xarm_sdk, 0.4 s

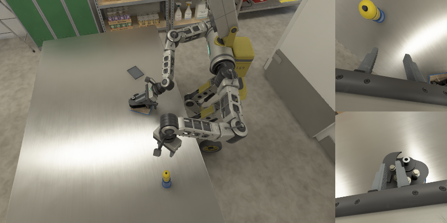R 517 208 859, 84 12 -53, 13 -99 -1, 20. L 339 570 969, 6 6 -100, 79 -62 1, 56. Base. Camera 321 879 1743, 2 -55 -83, -100 -2 0
right.set_servo_cartesian([517.3, 208.3, 859.2, -179.3, -58.3, 7.0])
right.set_gripper_position(151)
left.set_servo_cartesian([339.1, 569.6, 969.3, 179.6, -4.8, 51.9])
left.set_gripper_position(436)
base.move(0.0, 0.0, 0.0)

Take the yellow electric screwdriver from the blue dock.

right.set_servo_cartesian([500.9, 160.7, 890.9, -179.4, -52.5, 7.2])
left.set_servo_cartesian([335.6, 650.8, 991.1, 180.0, -0.8, 66.5])
base.move(0.0, 0.1, 0.0)
